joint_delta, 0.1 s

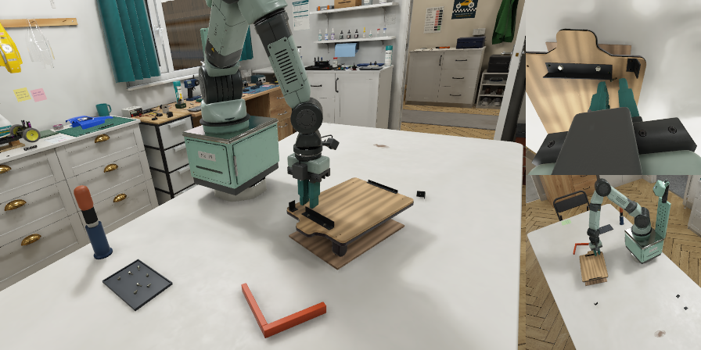R joints 33 41 21 127 134 -19 -58, 360 -132 111, 0 0 -100, -100 9 0, 19. Camera 717 -763 517, -57 71 -41, 80 59 -8

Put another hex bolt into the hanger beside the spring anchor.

R497504497501490504495500
